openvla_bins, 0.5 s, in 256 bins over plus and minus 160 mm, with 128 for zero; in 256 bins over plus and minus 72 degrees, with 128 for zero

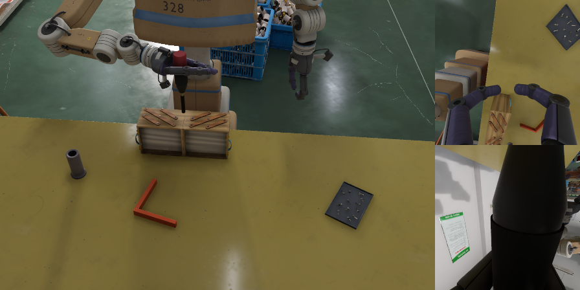R -39 -179 1106, 85 37 -37, 52 -59 61, 0, tips 0 23 143, 0 30 158. L 231 -154 1275, -2 72 70, 18 69 -70, 20, tips 0 19 130, 0 -18 130. Base. Camera 1781, 1 -71 -70

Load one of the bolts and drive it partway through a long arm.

129 128 128 128 128 128 0 128 128 128 128 128 128 128 128 128 128 128 128 41 128 128 128 128 128 128 128 136 126
